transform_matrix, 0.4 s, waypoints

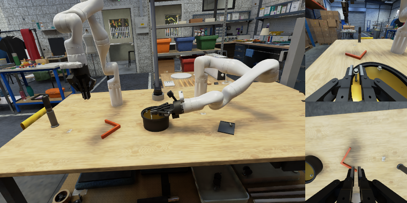R 491 -358 252, 0 0 -100, -7 -100 0, 8. L 460 -29 120, -11 -98 -18, -99 11 1, 13. Camera 1205 -25 501, -92 -2 -40, 1 100 -7
right matrix: 0.997 -0.074 0.001 0.491 -0.074 -0.997 0.001 -0.358 0.001 -0.001 -1.000 0.252; gripper: 0.008
left matrix: -0.013 -0.994 -0.110 0.460 -0.185 0.110 -0.977 -0.029 0.983 0.008 -0.185 0.120; gripper: 0.013

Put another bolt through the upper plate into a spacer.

right matrix: 0.998 -0.061 0.002 0.491 -0.061 -0.998 -0.003 -0.358 0.002 0.003 -1.000 0.253; gripper: 0.009
left matrix: -0.012 -0.995 -0.101 0.460 -0.185 0.102 -0.978 -0.029 0.983 0.007 -0.185 0.114; gripper: 0.000
